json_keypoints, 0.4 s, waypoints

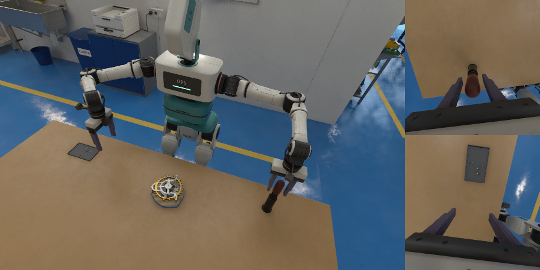R 441 -290 153, 0 0 -100, -100 0 0, 100. L 424 568 162, 0 0 -100, 0 -100 0, 60. Base. Camera 1040 366 954, -71 -18 -68, -32 95 7
{"right": {"points": [440.4, -289.4, 273.0, 500.8, -289.9, 153.1, 380.4, -289.7, 153.0]}, "left": {"points": [423.5, 568.3, 282.2, 423.9, 528.2, 162.3, 423.6, 608.2, 162.2]}, "base": [0.0, 0.0, 0.000]}

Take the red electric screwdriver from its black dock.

{"left": {"points": [423.4, 568.4, 282.3, 423.6, 546.9, 162.4, 423.6, 589.5, 162.3]}}
